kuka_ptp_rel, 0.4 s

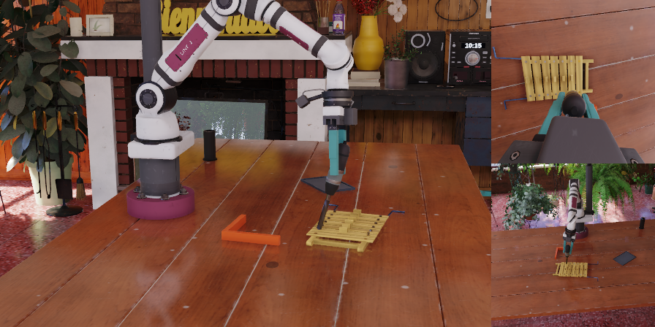R joints 9 35 88 -30 63 -3, 451 -115 150, 3 -18 -98, -28 -95 17, 33. Camera 556 -1611 514, -20 95 -23, 98 20 -1

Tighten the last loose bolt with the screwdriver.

PTP_REL {A1 -3.00, A2 10.33, A3 -17.04, A4 -8.48, A5 18.27, A6 -5.29}
GRIP(0.8)
